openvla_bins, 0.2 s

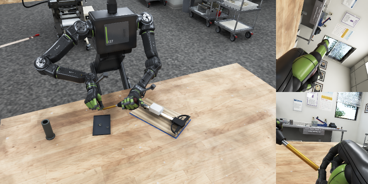R -190 100 1154, 48 87 -4, -22 8 -97, 0, tips 18 41 106, 19 54 107, 7 45 63, -10 43 56, -22 42 51. L -50 24 1022, -41 -31 -86, -17 -90 41, 0, tips 67 -94 79, 22 -38 75, 5 -31 66, -11 -30 65, -28 -43 75. Base. Camera 907, 1 -79 -62

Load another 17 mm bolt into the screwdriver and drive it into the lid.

129 128 128 145 127 120 0 128 128 128 128 128 128 128 128 128 128 128 128 128 128 128 128 128 128 128 128 128 0 128 128 128 128 128 128 128 128 128 128 128 128 128 128 128 128 128 128
